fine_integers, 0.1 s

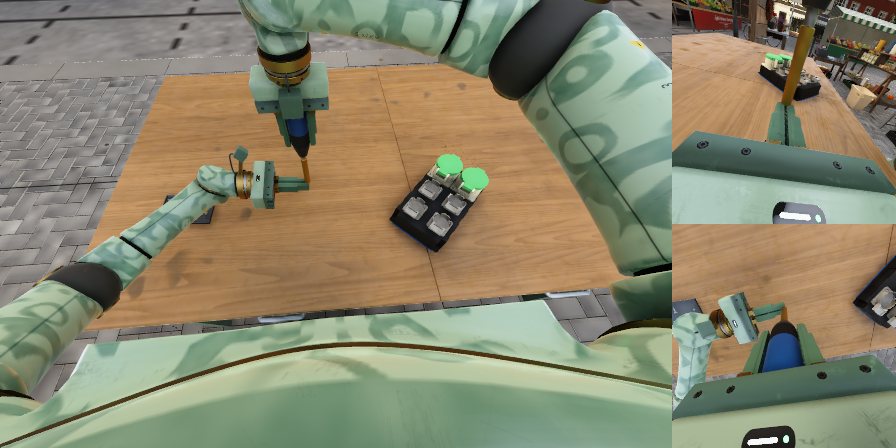R 489 32 253, 2 0 -100, 0 -100 0, 36. L 488 42 109, 0 -99 -12, -100 0 0, 2. Base. Camera 143 -6 560, 45 -4 -89, -9 -100 0
48866,3194,25279,-31398,18,-264,3609,48802,4152,10928,12995,-12943,11522,181,0,0,0

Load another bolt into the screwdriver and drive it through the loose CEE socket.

48836,3168,25086,-31433,33,-239,2616,48747,4179,11061,12890,-12932,11623,0,-4,7,0
